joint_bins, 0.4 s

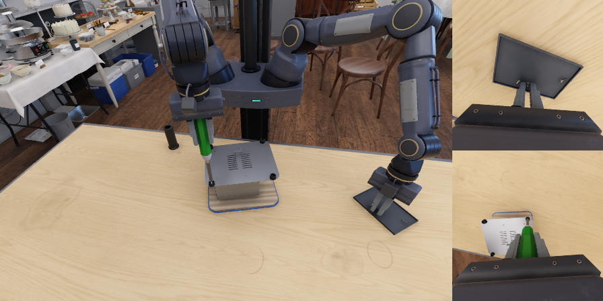R joints -27 58 -6 54 -14 76 6, 588 -1 303, 0 0 -100, 36 -93 0, 27. L joints 48 59 10 73 -16 32 -69, 498 485 17, 21 -15 -96, 58 82 0, 9. Torso joints 594. Camera 1000 199 657, -71 -25 -66, -26 96 -8

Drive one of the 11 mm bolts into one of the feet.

128 128 128 129 128 127 128 0 128 128 128 128 128 128 128 23 128
